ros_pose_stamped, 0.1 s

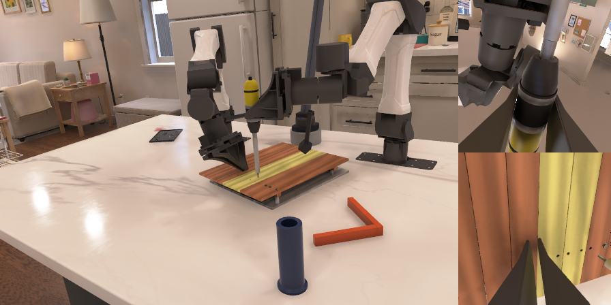R 378 22 55, 0 39 -92, 1 92 39, 8. L 422 91 207, 43 -90 0, 90 43 0, 32. Camera 1110 585 411, -73 -60 -32, -61 79 -10
right_pose: {position: {x: 0.3779, y: 0.0217, z: 0.0546}, orientation: {x: -0.003, y: -0.980, z: -0.200, w: 0.000}}
right_gripper: {position: 0.0081}
left_pose: {position: {x: 0.4224, y: 0.0909, z: 0.2069}, orientation: {x: 0.378, y: 0.598, z: -0.375, w: 0.599}}
left_gripper: {position: 0.0316}

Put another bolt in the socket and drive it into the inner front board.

right_pose: {position: {x: 0.3778, y: 0.0218, z: 0.0547}, orientation: {x: -0.003, y: -0.980, z: -0.199, w: 0.001}}
right_gripper: {position: 0.0082}
left_pose: {position: {x: 0.4222, y: 0.0909, z: 0.2066}, orientation: {x: 0.378, y: 0.597, z: -0.375, w: 0.600}}
left_gripper: {position: 0.0265}
